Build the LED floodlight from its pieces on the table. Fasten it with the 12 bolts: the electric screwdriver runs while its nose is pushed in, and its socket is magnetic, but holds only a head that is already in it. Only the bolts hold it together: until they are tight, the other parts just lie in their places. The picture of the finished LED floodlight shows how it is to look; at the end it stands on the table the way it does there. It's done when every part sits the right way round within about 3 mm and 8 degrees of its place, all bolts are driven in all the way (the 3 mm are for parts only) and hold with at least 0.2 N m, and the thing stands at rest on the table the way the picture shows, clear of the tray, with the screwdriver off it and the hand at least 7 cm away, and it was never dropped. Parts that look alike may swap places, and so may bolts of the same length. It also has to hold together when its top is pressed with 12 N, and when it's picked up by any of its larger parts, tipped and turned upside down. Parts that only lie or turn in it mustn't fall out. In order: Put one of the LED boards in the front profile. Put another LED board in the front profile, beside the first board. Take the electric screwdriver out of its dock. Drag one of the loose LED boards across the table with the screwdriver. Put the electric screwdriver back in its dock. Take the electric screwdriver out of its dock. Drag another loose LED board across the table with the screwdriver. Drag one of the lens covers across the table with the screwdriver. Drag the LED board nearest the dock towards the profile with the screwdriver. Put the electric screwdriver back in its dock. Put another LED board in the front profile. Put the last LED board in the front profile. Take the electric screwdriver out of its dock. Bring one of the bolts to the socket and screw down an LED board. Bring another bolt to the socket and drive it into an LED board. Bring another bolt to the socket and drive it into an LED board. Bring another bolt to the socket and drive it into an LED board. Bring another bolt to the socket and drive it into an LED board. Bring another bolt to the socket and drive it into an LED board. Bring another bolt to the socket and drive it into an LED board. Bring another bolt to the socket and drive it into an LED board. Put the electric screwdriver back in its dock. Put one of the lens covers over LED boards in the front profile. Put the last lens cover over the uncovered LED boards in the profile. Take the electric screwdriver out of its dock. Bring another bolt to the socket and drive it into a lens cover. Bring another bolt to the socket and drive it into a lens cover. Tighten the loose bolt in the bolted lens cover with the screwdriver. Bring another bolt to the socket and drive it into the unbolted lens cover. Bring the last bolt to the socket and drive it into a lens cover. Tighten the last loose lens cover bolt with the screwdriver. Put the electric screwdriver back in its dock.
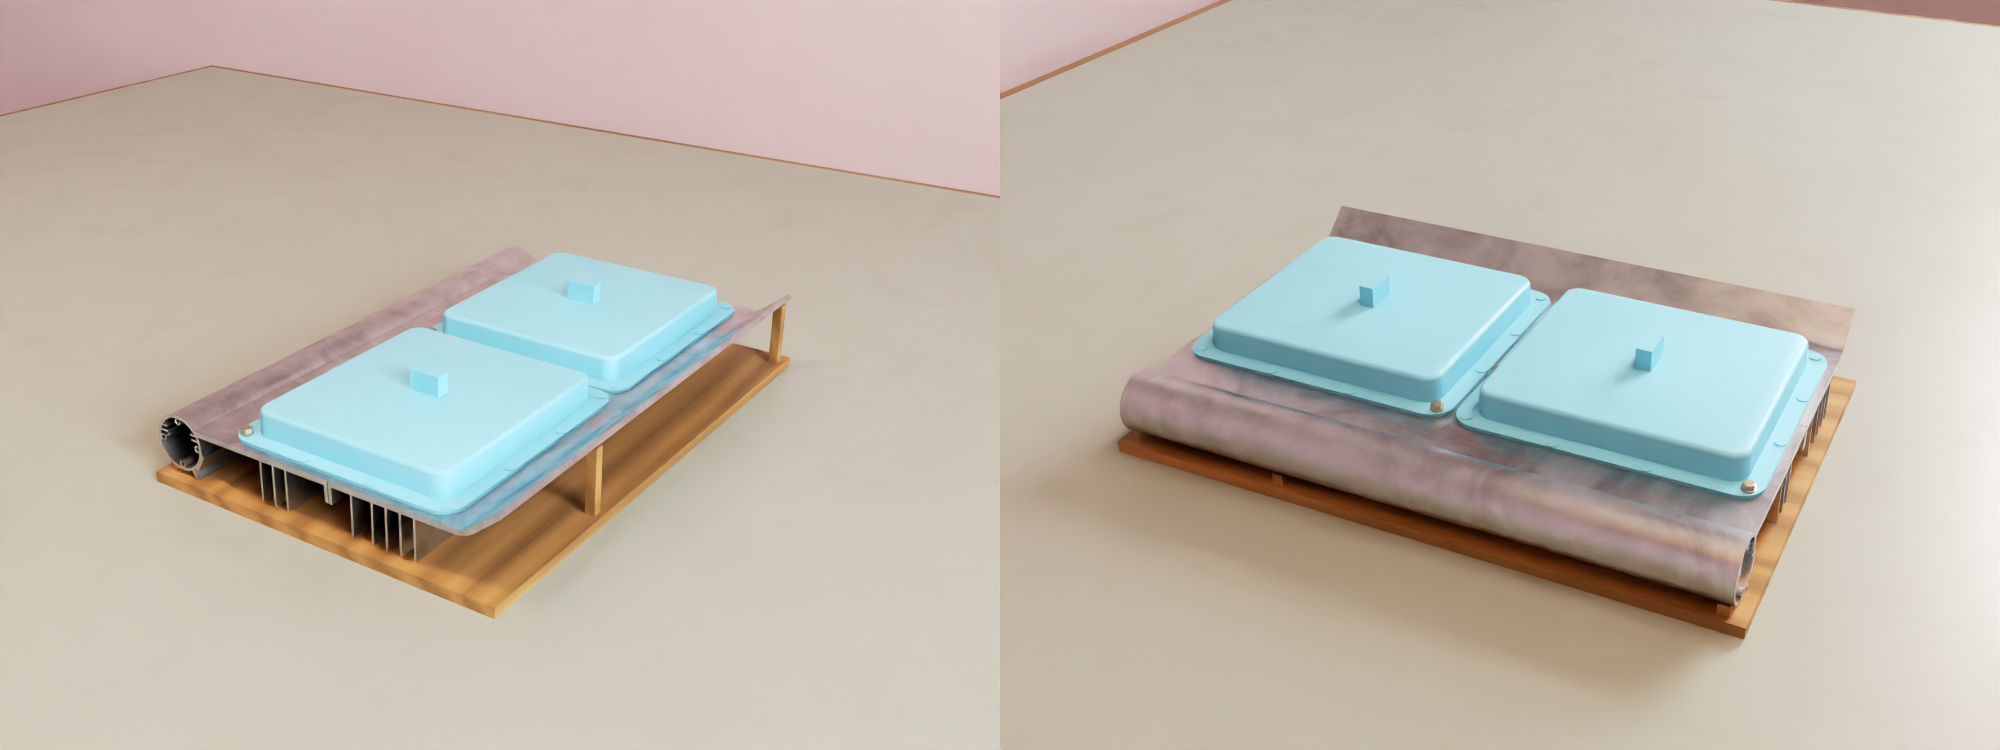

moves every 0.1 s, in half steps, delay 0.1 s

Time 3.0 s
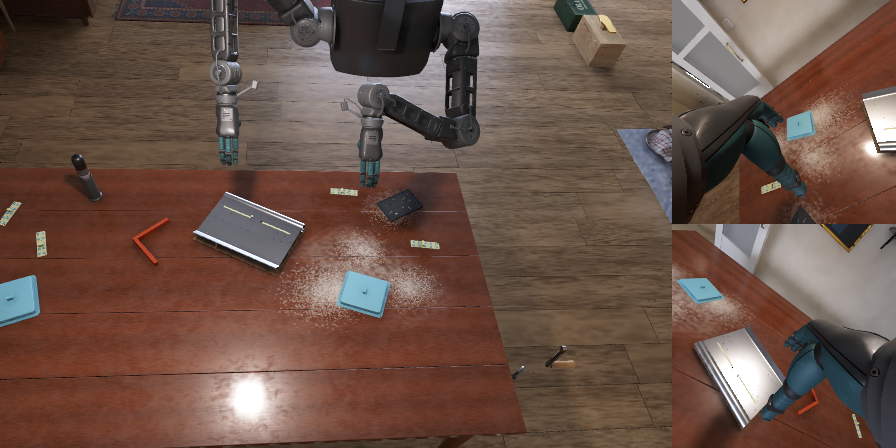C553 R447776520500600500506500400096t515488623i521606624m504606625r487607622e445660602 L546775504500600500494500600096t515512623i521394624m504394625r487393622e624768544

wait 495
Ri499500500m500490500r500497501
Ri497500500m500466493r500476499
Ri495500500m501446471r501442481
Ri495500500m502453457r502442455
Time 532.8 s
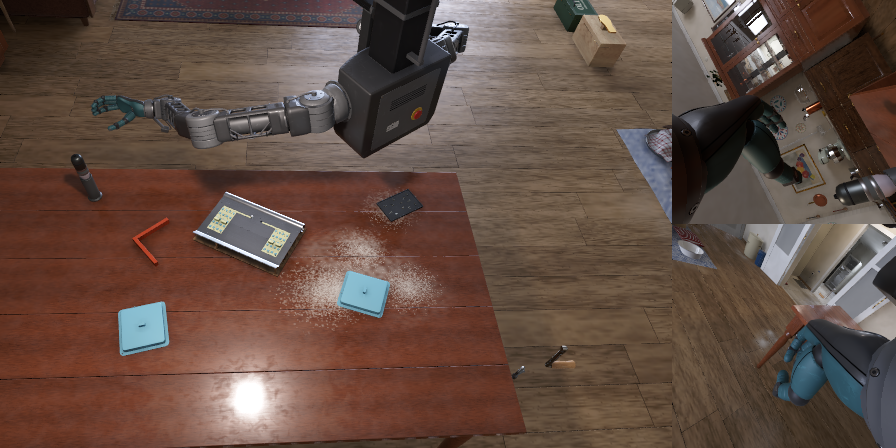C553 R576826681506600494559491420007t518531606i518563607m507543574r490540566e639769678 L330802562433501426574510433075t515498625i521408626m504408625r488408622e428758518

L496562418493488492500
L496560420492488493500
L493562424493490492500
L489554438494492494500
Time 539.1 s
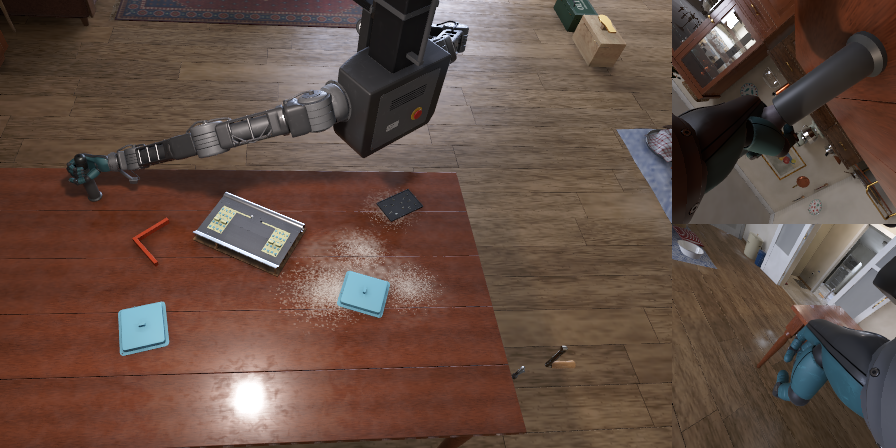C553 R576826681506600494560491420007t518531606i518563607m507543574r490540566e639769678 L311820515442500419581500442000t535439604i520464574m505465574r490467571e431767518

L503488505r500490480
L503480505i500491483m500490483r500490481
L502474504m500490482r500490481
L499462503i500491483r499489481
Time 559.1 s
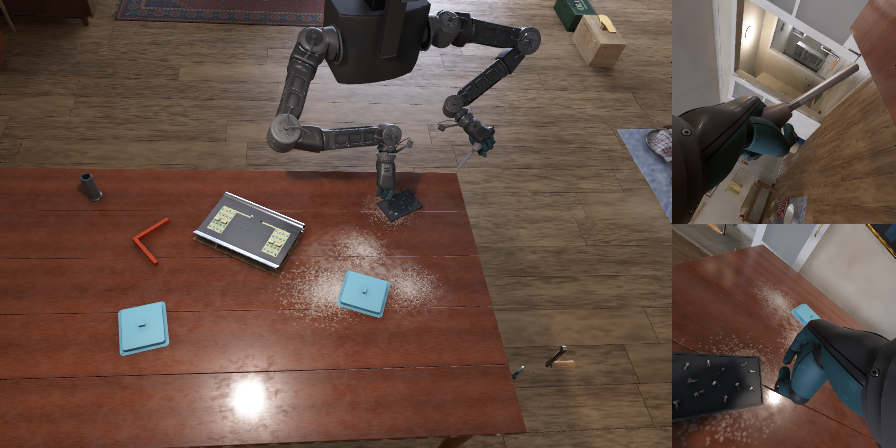C553 R572834528500600500503500400000t518537604i519558606m507543568r490540560e482774536 L674825581563574476470552580000t536439604i520466572m506466571r491470566e699757662

R497504499
Li501490485
hold
hold
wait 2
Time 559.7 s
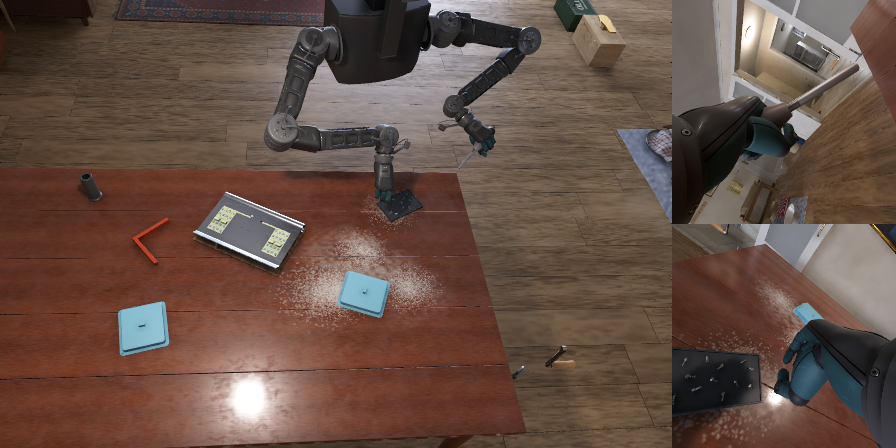C553 R572834528500600500503500400003t518534606i519561608m506543574r490540566e482774537 L674825581563574476470552580000t536439604i519466572m506466571r491470566e699757662

Lr500487487
hold
hold
R500500500 Lr499487487
Li502490485
hold
hold
hold
hold
hold
hold
Lr498487487
hold
hold
hold
hold
hold
hold
hold
Lr499487487
Lm501489484
hold
hold
hold
hold
hold
hold
hold
hold
Lm500488485
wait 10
R502490499
R502472499
R515488508498506492500
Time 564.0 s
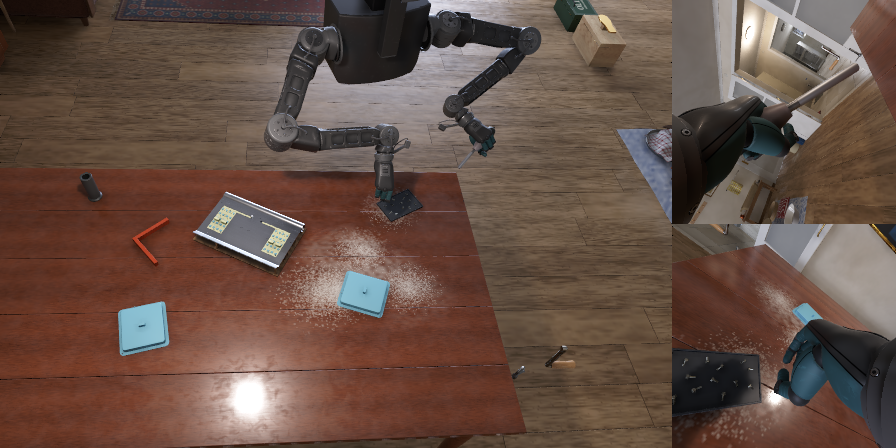C553 R572833528500600500503500400003t518534606i519561608m506543574r490540566e482774537 L674825581563574476470552580000t536439604i519466572m505466571r491470566e699757662

R536528521498516479500
R550562537497522470500e534552516
R555574547498524467500
R542570541498520471500
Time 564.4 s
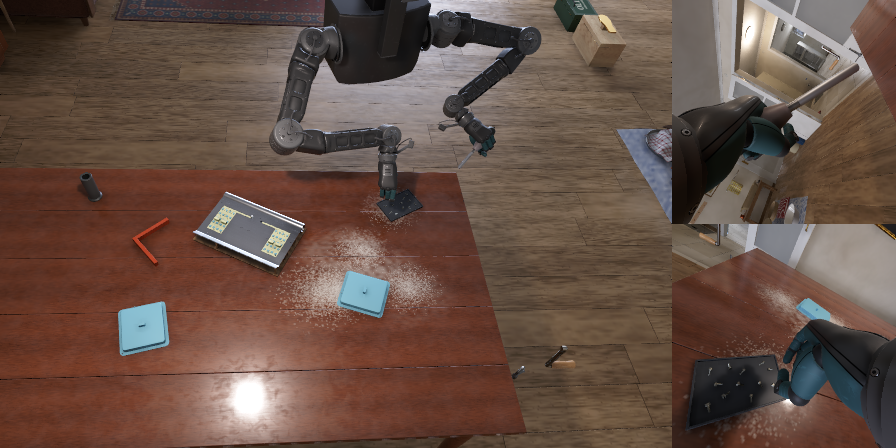C553 R582842534519598497489499401003t518534606i519561608m506543574r490540566e488783539 L674825581563574476470552580000t536439604i519466572m505466571r491470566e699757662

R523558526499512482500 Lr500487487
R507536510
hold
R500502500 Lr499487487
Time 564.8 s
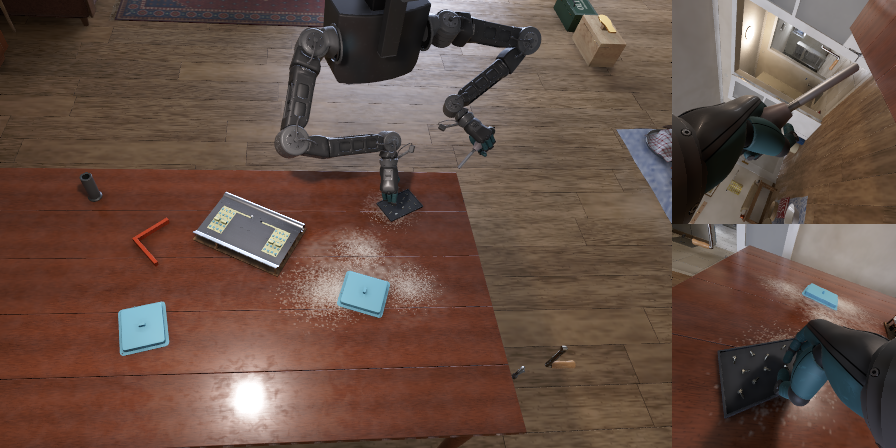C553 R586850538527596495483500401003t518534606i519561608m506543574r490540566e490789543 L674825581563574476470552580000t536439604i519466572m505466571r492470566e699757661

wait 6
Lm500488486r498487487
hold
hold
hold
hold
hold
Lr499487487
hold
hold
Li502490486
Lm501489485
hold
hold
hold
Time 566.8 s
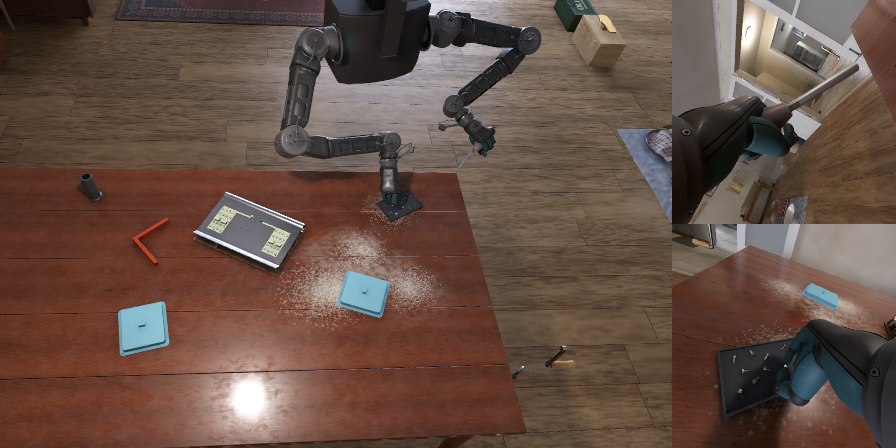C553 R586850538527596495484500401003t518534606i519561608m506543574r490540566e490789543 L674825581563574476470552580000t536439604i519466572m505466571r492470566e699757662

hold
hold
hold
hold
hold
hold
Li502490485
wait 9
Lm500489485
hold
hold
hold
hold
hold
hold
hold
hold
Lr500487487
hold
Li501490485m500489484
Lr499487487
hold
hold
hold
hold
Li502490485
hold
Lr498487487
hold
hold
Lm501488485
hold
hold
Lr499487487
hold
hold
hold
hold
R512506498
R525514496e524502498
R529516495
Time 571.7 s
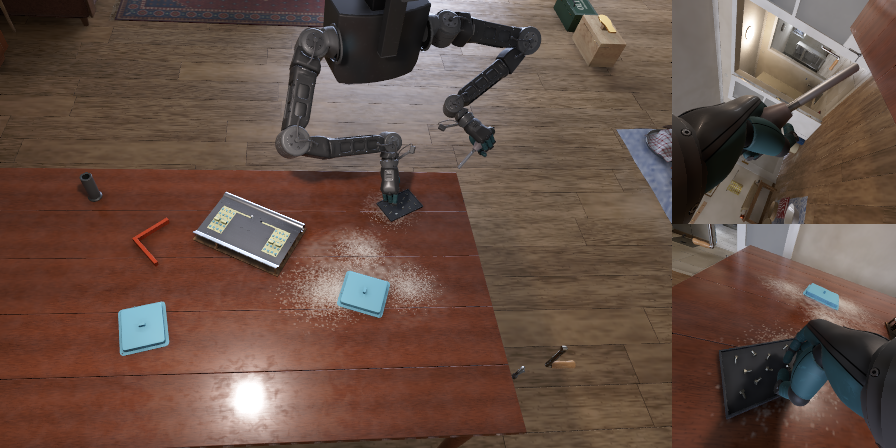C553 R587851538527596495484500401003t518534606i519561608m506543574r490540566e491790543 L673825581563574476470552580000t536439604i519466572m506466571r491470566e699757662

R522516495
R510518497
R504518500
R503512501
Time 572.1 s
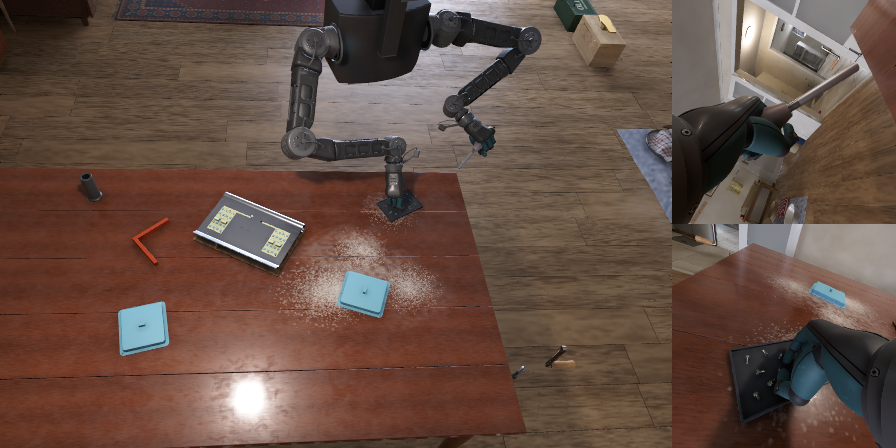C553 R591855537527596495484500401003t518534606i519560608m506543574r490540566e495791543 L674825581563574476470552580000t536439604i519466572m506466571r491470566e699757661

hold
R498506501502500499500i499500500
hold
hold
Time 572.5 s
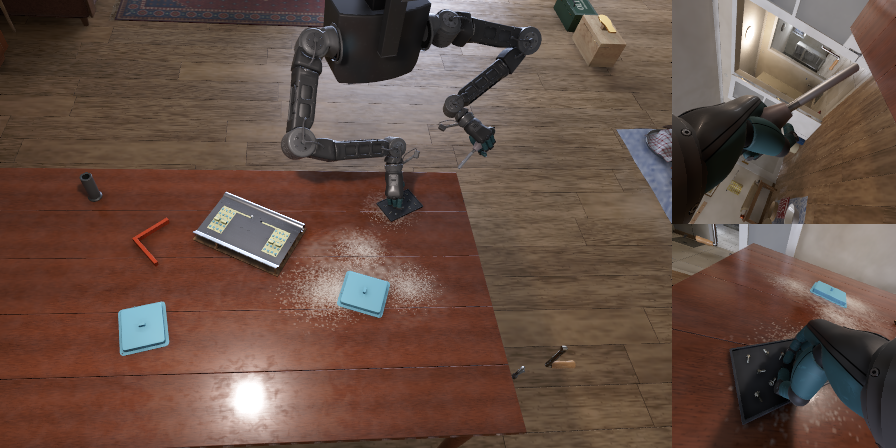C553 R591855537527596496484500401003t518534606i518560607m506543574r490540566e495791544 L674825581563574476470552580000t536439604i519466572m506466571r491470566e699757661

hold
hold
Rt500504501i501496501
Lm500488486
Ri500496500
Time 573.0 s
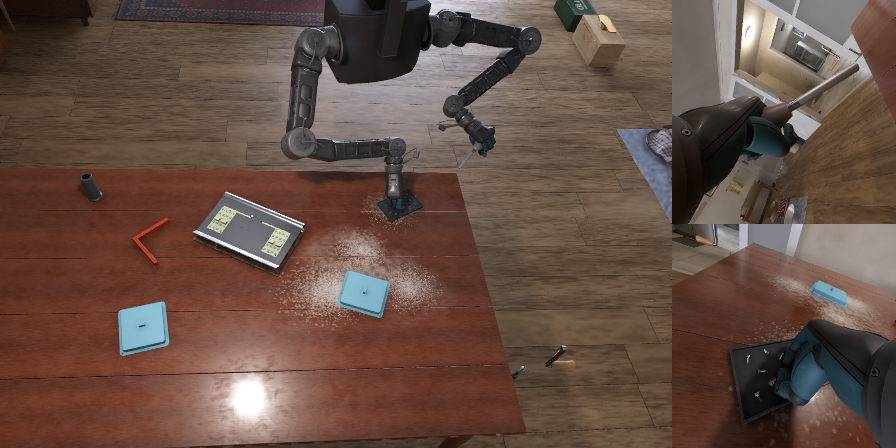C553 R591855537527596496484500401002t518535606i518560607m506543574r490540566e495791544 L674825581563574476470552580000t536439604i519466572m506466571r491470566e699757661

Ri500495500
Rt499501500
Rt499498500i500496500
Rt500500499i500498499r500500499
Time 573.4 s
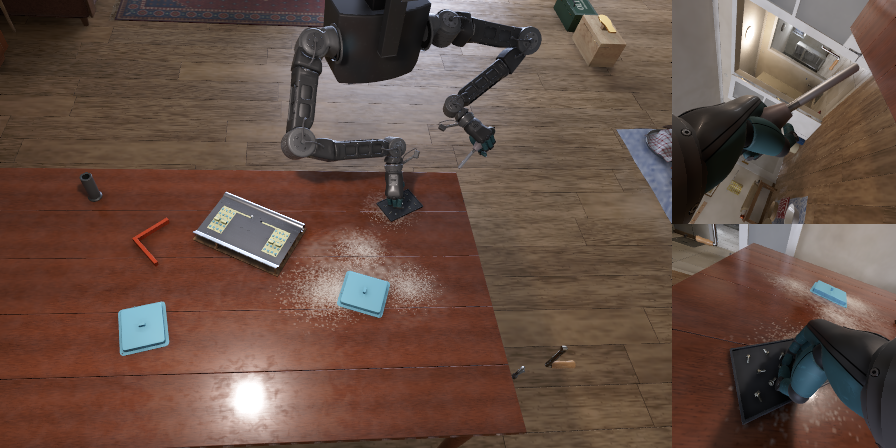C553 R591855537527596496484500401000t518538606i519554608m506543574r490540566e495791544 L674825581563574476470552580000t536439604i519466572m505466571r491470566e699757661

R499506503t500502499i500498499m500500497r500500497 Li502490486
R500504504
R501498502m501500497r500500497 Lr500487487
R503492501m500500497r500500497
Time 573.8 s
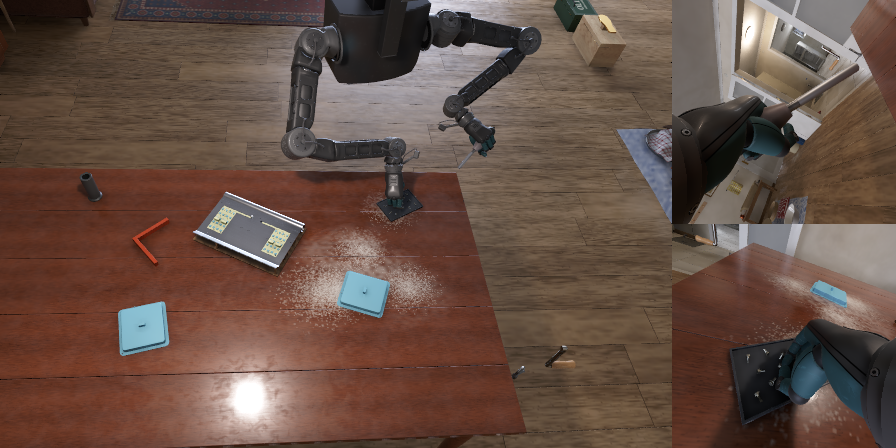C553 R591855537527596496484500401000t518539605i519552607m506543571r490540563e495791544 L674825581563574476470552580000t536439604i520466572m505466571r491470566e699757661

R503484501i500498499m500500497r500500497 Lm500489485
R503478501m500500497r500501498 Lr499487487
R500480500m500501498r500501498
R499484498
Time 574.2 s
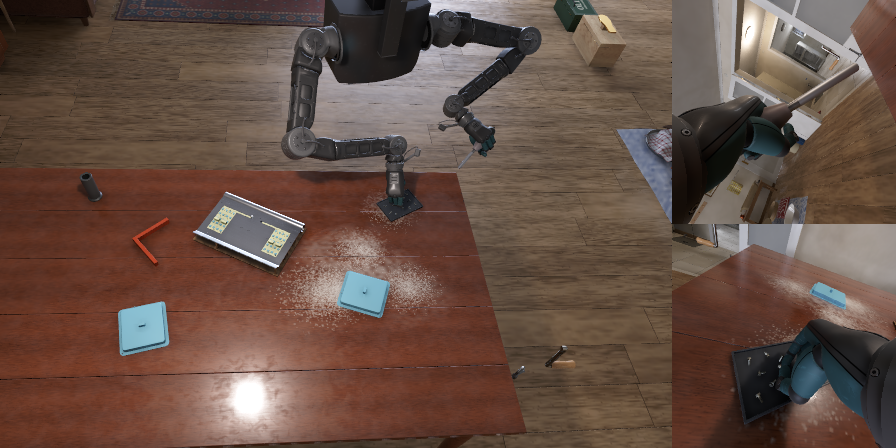C553 R592852537527596496484500401000t518539605i519552607m506543568r490540560e495791543 L674825581563574476470552580000t536439604i520465572m505466571r492470566e699757661

Rr500501499
R500498500 Li502490485
Lm501489485
Lr498487487
hold
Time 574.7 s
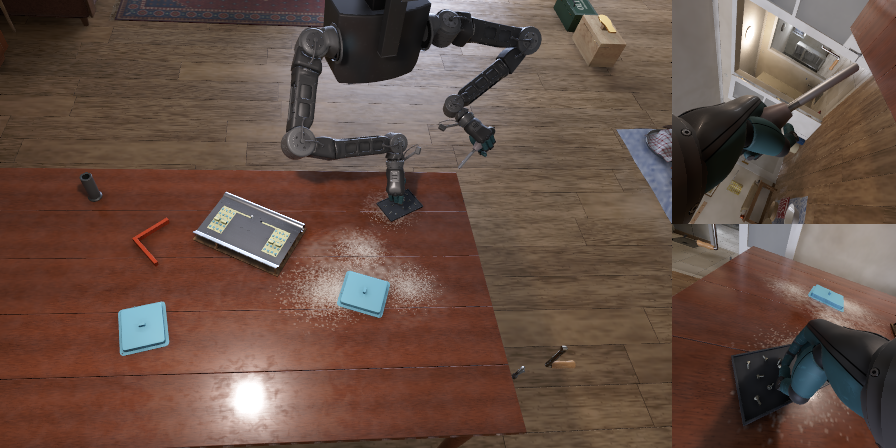C553 R591850537527596496484500401000t518539605i519552607m506544567r490542559e495790543 L674825581563574476470552580000t536439604i520466572m506466571r491470566e699757661

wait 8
R500504500e503496496
R500512500
R502516499
R500516500 Lm500489485
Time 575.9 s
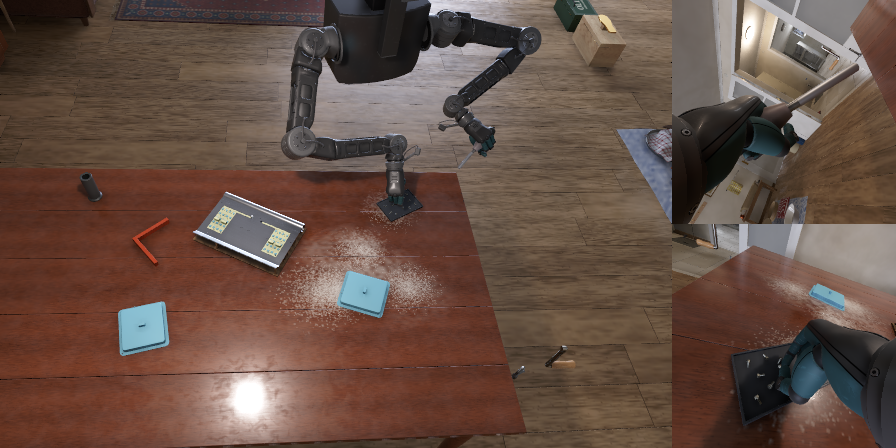C553 R592852537527596496484500401000t518539605i519552607m506544567r490542559e495790543 L674825581563574476470552580000t536439604i520466572m506466571r491470566e699757661

R500512500
R499510498
Rt500501500i500499500 Li501490485r499487487
Rt500499500i500501500
